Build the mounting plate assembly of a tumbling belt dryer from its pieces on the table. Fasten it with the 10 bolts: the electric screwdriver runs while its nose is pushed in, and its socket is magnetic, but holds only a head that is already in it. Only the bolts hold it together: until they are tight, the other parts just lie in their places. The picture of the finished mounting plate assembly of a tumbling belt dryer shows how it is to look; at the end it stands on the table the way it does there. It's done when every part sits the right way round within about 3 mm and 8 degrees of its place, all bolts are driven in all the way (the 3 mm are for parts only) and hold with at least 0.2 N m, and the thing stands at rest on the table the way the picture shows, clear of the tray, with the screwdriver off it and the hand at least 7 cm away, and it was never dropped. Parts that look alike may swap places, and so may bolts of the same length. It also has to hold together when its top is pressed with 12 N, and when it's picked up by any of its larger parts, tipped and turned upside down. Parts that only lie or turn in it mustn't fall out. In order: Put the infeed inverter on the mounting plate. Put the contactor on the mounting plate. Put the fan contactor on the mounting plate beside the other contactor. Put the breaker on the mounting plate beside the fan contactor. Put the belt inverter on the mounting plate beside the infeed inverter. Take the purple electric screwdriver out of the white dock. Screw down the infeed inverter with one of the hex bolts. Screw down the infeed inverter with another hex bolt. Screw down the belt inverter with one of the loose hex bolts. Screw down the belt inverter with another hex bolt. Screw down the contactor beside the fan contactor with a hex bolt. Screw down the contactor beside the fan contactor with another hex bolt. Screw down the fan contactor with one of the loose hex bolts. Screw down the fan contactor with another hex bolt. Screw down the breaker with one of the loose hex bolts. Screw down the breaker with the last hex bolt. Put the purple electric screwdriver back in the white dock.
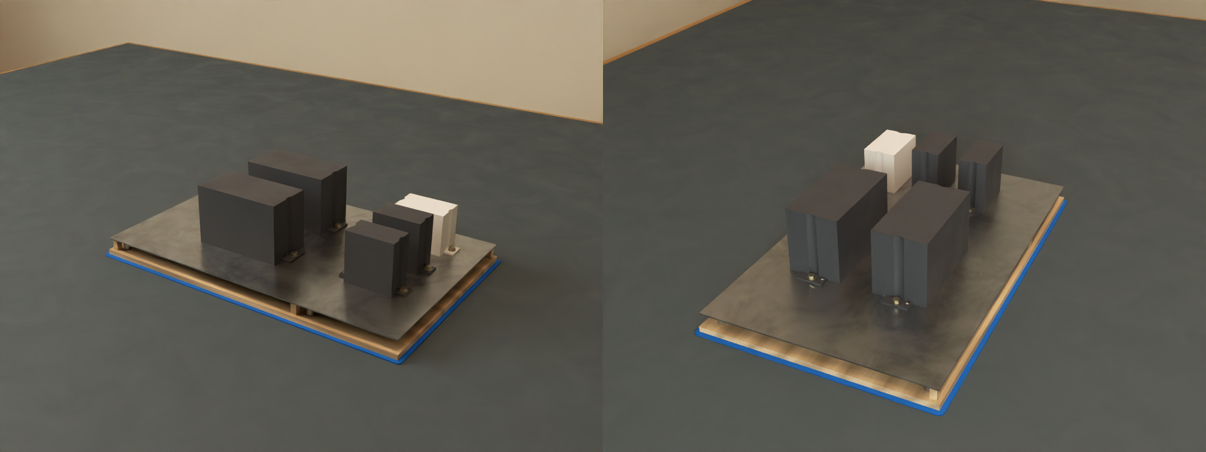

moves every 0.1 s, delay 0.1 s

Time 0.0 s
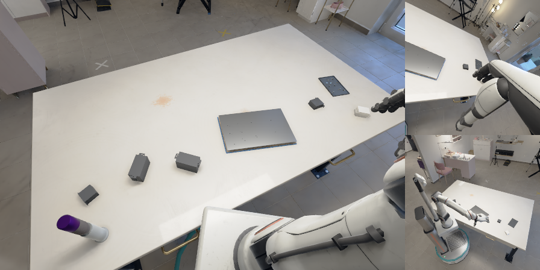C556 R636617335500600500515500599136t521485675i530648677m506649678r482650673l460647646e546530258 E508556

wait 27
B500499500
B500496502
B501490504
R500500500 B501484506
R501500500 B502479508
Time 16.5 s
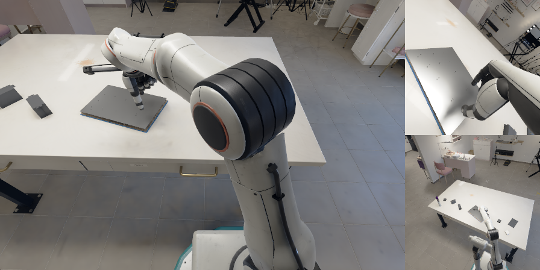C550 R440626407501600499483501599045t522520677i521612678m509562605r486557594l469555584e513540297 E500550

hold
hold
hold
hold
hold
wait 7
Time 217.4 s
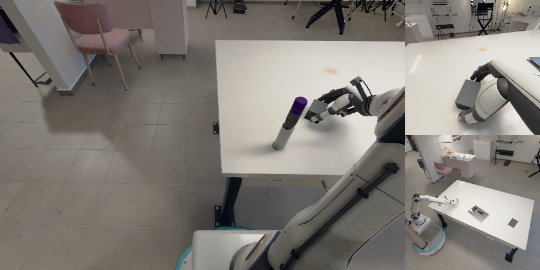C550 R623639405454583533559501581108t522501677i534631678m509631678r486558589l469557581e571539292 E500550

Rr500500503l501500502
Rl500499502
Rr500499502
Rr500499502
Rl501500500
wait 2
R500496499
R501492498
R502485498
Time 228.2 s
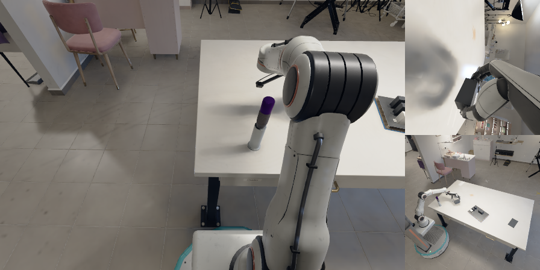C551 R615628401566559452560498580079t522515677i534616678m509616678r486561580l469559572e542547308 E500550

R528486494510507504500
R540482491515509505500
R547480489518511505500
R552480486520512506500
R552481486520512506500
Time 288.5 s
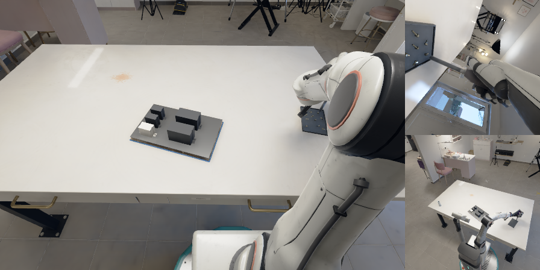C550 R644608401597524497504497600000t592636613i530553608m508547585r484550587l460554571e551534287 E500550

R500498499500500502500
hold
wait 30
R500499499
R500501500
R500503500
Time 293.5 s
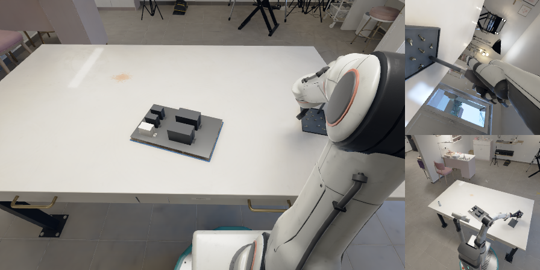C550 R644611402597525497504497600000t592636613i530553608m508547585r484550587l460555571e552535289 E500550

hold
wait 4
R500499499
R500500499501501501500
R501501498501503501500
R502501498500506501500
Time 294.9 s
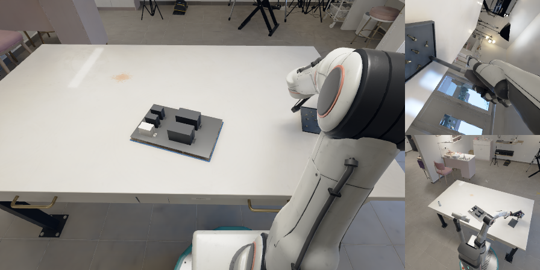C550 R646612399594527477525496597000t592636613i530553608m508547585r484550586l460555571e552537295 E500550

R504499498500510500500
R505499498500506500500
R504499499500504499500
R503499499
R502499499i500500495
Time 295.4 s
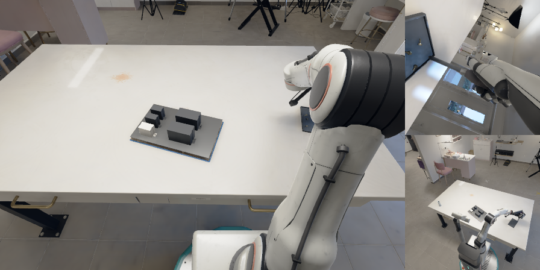C550 R648612397589526464538497592000t592636613i530553607m508547585r483550586l460555571e554541302 E500550

R502498499
R501498499
R500499499m499501496
R498499500
Rr500502496
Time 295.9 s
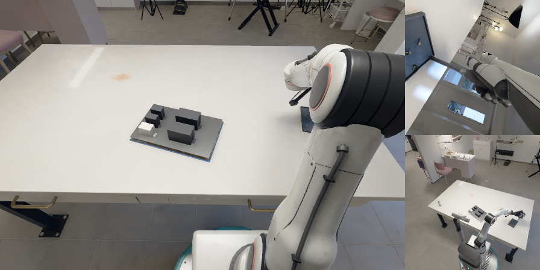C550 R649612397589526464538497592000t592636613i530552607m508547585r483550586l460555571e554541302 E500550

Rm500501496
hold
hold
hold
hold
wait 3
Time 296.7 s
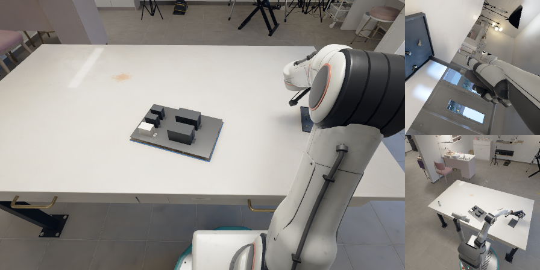C550 R648612398590526464538497592000t592636613i530552607m508547584r484550586l460555571e554541303 E500550

R499498499
R499497499
R499496499
R499493499
R499491499
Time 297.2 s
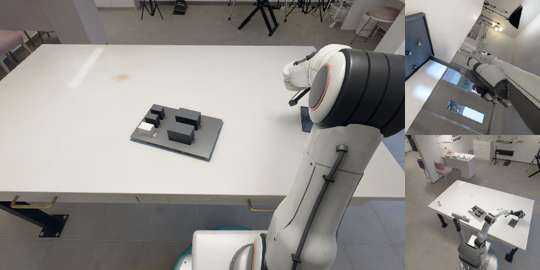C550 R648611398590525464538497592000t592636613i530552607m508547584r484550586l460555571e553541302 E500550

R499489496503503501500
R500486492505506502500
R499488483509511504500
R498495474514516505500
R496502470517520506500
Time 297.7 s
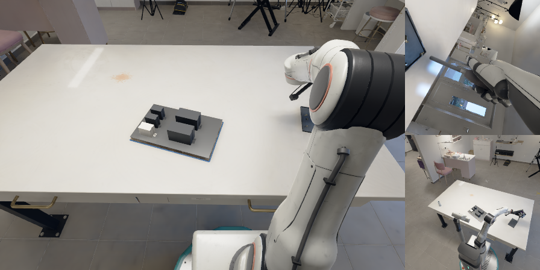C551 R648606394586530458546492588000t592636613i530552607m508547584r484550586l460555571e553540301 E500550

R493506470517522507500
R490508471517522507500l500500499
R488510472517522506500
R486512474517523506500
R484514477516523507500r500502496
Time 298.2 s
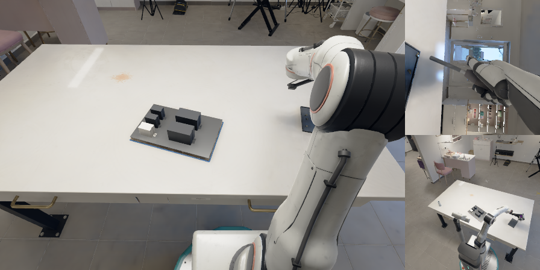C550 R643611377562554443577474559000t592636613i530552607m508547584r484550586l460554570e552539300 E500550

R481516479517523507500
R480517482517522506500
R478519485516522506500
R477521487517522507500i500500495
R477522490517522507500
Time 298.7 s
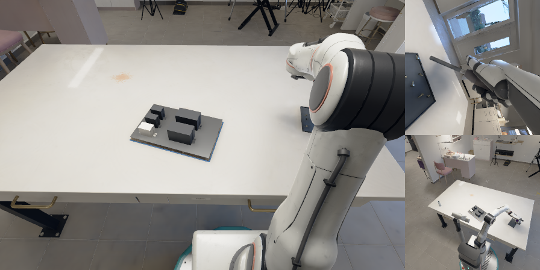C550 R631622367532578446595472514000t592636613i530552607m508547584r484550586l460554570e552540301 E500550

R476521493517522507500
R474522497517522507500
R474522500517521507500
R474523503517522507500
R475522506517521507500
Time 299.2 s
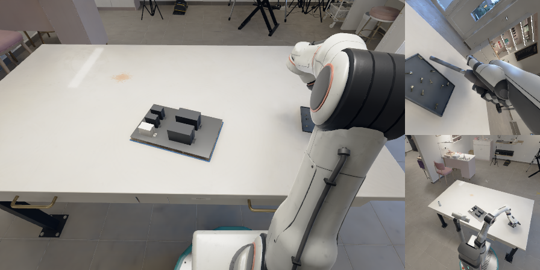C550 R616636366504594467594485469000t592636613i530552607m508547584r484549586l460554570e553540301 E500550

R478520507515519506500
R484515506512514505500
R491511505508509503500
R498506503
R501503501
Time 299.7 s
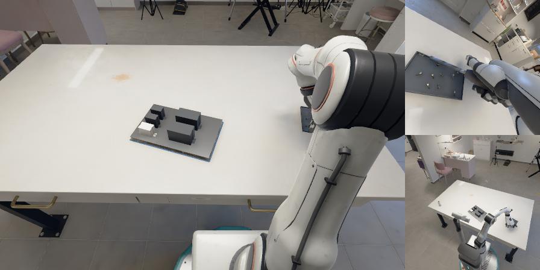C550 R605646370489599491581503441000t592636613i530552607m508547584r484549586l460554570e554540301 E500550

hold
hold
hold
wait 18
R499498499501500499500
hold
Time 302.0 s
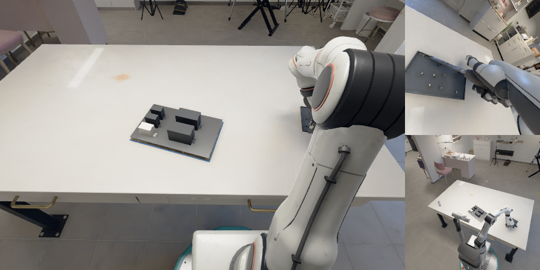C550 R605648371489599491580504441000t592636613i530552607m508547584r484549586l460554570e554541302 E500550

hold
hold
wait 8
R501500500
R502503500501499499500
R503504500
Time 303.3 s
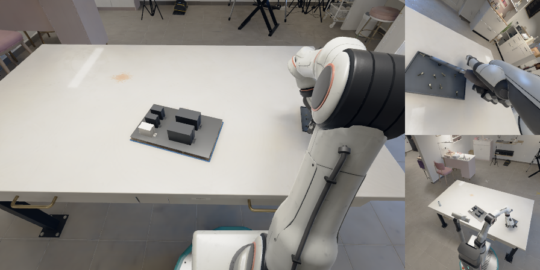C550 R606648371489599492581504441000t592636613i530552607m508547584r484549586l460554570e554540302 E500550

R503503500
R503502501501500500500
R503502501
R503502501
R503503502
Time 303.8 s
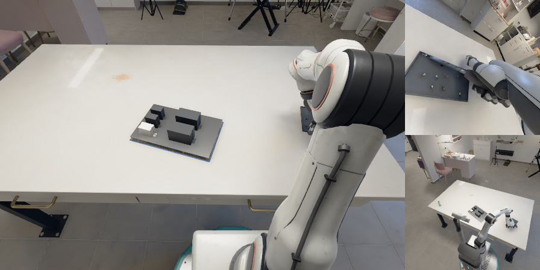C550 R607651372490599493581504441000t592635613i530552607m508547584r484549586l460554570e555541303 E500550

R502502502i501500495
R501501502
hold
hold
Ri500500495
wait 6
R500499499
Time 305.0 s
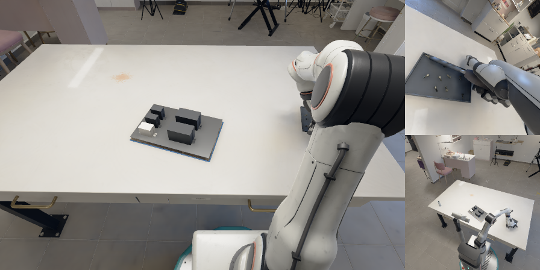C550 R608652373491599494581504442000t593635613i531552606m508547584r484549586l460554570e555542303 E500550

hold
R501500500
R501500501
R500500502
R497500501
R495500501
Ri500500495
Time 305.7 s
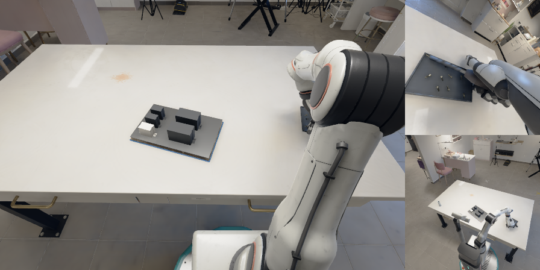C550 R608652374491599494581504442000t593635613i531552606m508547584r484549586l460554570e555542304 E500550

R499500500
R501500500
R501501501
R502501500
hold
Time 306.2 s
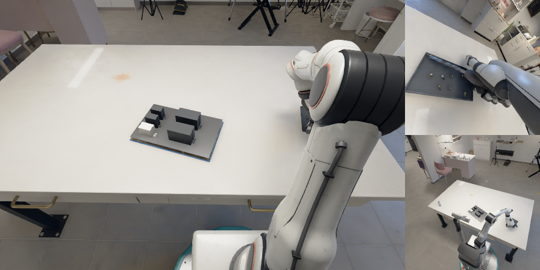C550 R607652375491599495581504441000t593636613i530551606m508547584r484549586l460554570e555542305 E500550

R502501499
R503501500
R504501500
R504501500
R503501500
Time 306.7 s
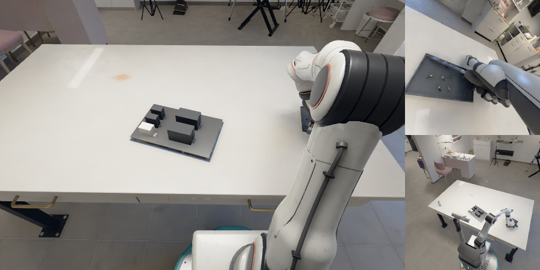C550 R609652375491600495581504442000t593635613i530551606m508547584r484549585l460554570e555542305 E500550

R502501500i500500495
hold
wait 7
R501499499
R500496499
R498491498
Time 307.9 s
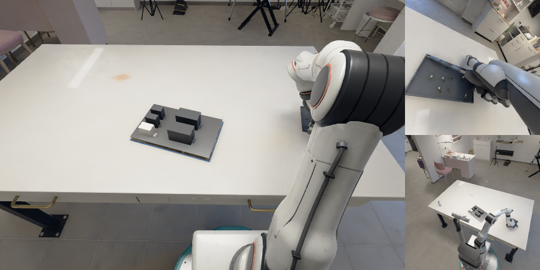C550 R609652375491599495581504442000t593635613i530551606m508547584r484549585l460554570e555542304 E500550

R497487498l500501499
R492488498
R487492498
R487496498
R491497499
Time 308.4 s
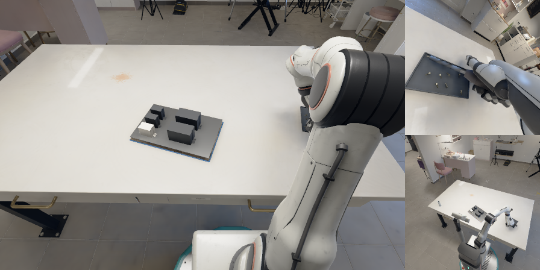C550 R604648374490599493581504441000t593635613i530551606m508547584r484549585l460555570e554541303 E500550

R495498499
hold
hold
hold
hold
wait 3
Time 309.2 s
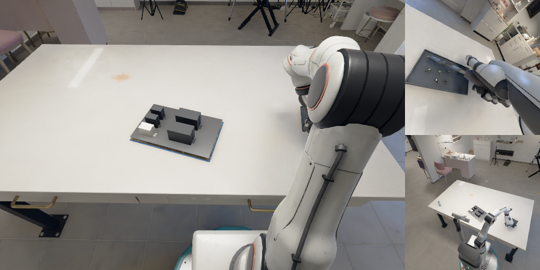C550 R603648374490599493581504441000t593635613i530551606m508547584r484549585l460555570e553541303 E500550

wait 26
R500495500
R499492500
R493489499501502501500
R484487499501504503500
R471486501502507506500
R459487501502511509500
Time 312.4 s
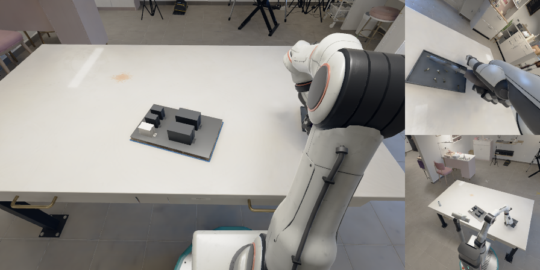C550 R599644374487599494579506439000t593635613i530551606m508547584r484549585l460555570e552540301 E500550

R452486502502513511500
R450484503502513512500
R449482504502514513500
R450482504502514513500
R450480505501514514500
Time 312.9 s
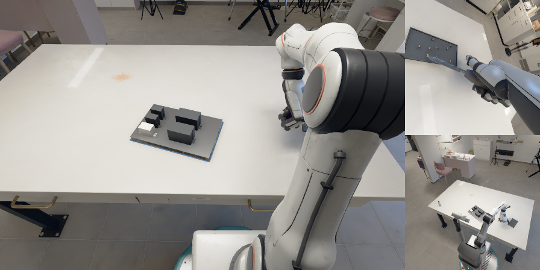C550 R574637377469595503560522423000t593635613i530551606m508547584r484549585l460555570e549539299 E500550

R452479505500513515500
R453478505500513515500
R454477505499514516500
R453474505498514517500
R455474505498514517500
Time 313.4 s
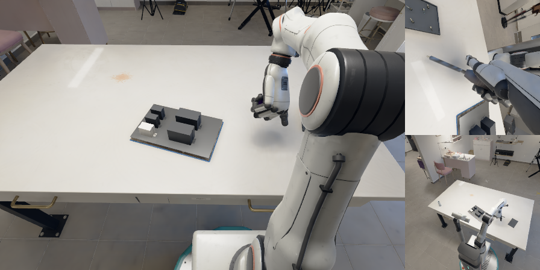C550 R546625380449585515531534411000t593635613i530551606m508547584r484549585l460555570e548538298 E500550

R454472505497515518500
R455472505497514519500
R457472505496514520500
R459471505495514520500
R463472504495513520500
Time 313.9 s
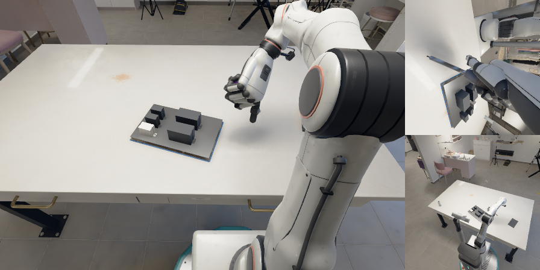C550 R518609385428564528491531405000t593635613i530551606m508547584r484549585l460555570e547537297 E500550

R465474504495512521500
R467475503494511522500r499502496
R470477502493510521500
R472480501493509521500
R475484501494508520500
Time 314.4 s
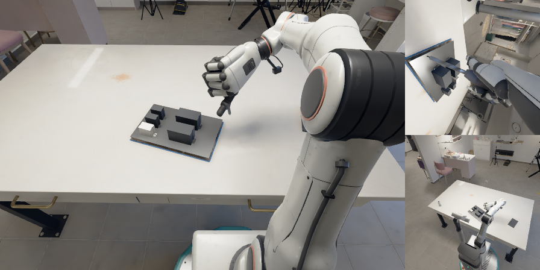C550 R501596388417542537465514407000t593635613i530551606m508547584r484549585l460555570e547537295 E500550

R479497501495506516500
R483510501497504511500
R489517501498502506500
R494518501i501500495
R496517500
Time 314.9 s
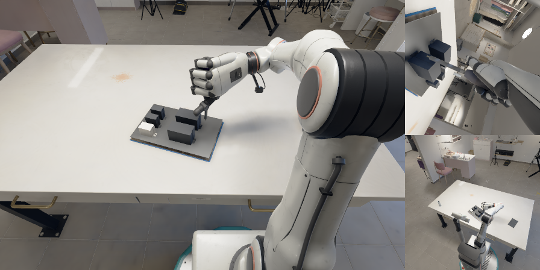C550 R490596389413523543455496411000t593635613i530551606m508547584r483549585l460555570e547538298 E500550

R496513500
R498509499
R499505499
R500501499
hold
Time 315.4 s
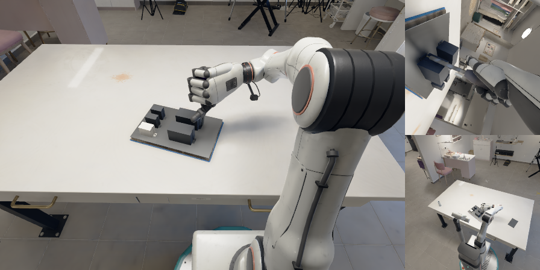C550 R488603390412522543455496411000t593635613i531551606m508547584r483549585l460555570e546539301 E500550

hold
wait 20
R500499500
R499500500
R498500500
R497501501
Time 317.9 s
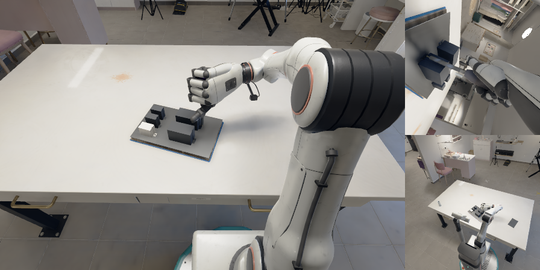C550 R487604390412523543455496411000t593635613i531551606m508547584r483549585l460555570e546539301 E500550

R498501501
R499500500
R500500499
hold
R501501499
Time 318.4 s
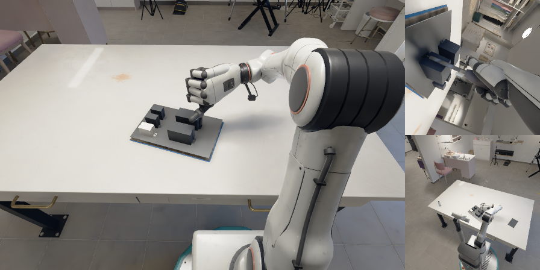C550 R486605391412523543455496411000t593635613i531551606m508547584r483549585l460555570e546540302 E500550

hold
R500500499
R500500499
hold
hold
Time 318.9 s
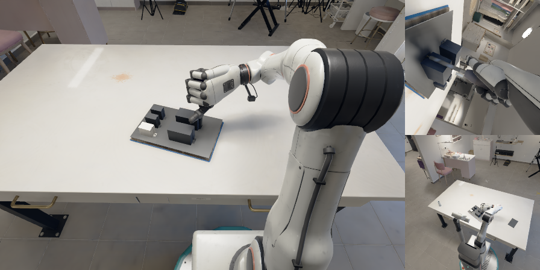C550 R486605391412523543455496411000t593635613i531551606m508547584r483549585l460555570e546540302 E500550

R501498499i500500494r500502496
hold
hold
Rl500500499
hold
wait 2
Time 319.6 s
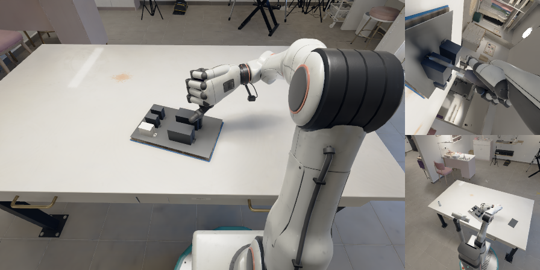C550 R486605391412523543455496411000t593635613i530551605m508547584r484549584l460555569e546540302 E500550

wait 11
R500499498
R500499497
R500499497
R500499497
R501500498r500502496
hold
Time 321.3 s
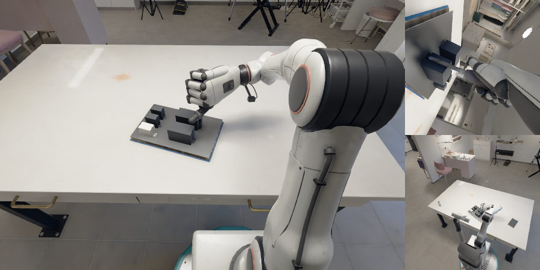C550 R486606390412523543455496411000t593635613i530550605m508547583r484549584l460555569e546540302 E500550

R502499499
R503499500
Rl500501499
R501500501
R500500501
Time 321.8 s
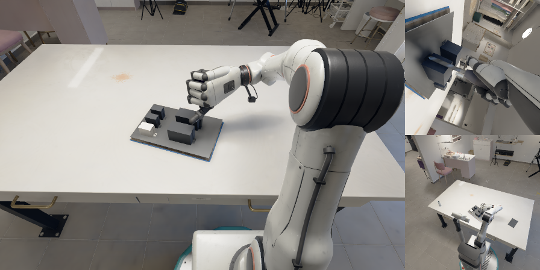C550 R486606391412522543455495411000t593635613i530550605m508547583r484549584l460555569e546540303 E500550

R499499500
R498499499
R499499497
R500499497
R501499497
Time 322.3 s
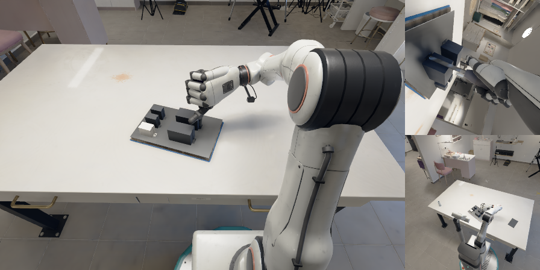C550 R486607391413523543455496411000t593635613i530550605m508547583r484549584l460555569e546540303 E500550

R501500497
R501500498
R501499500499500499500
hold
hold
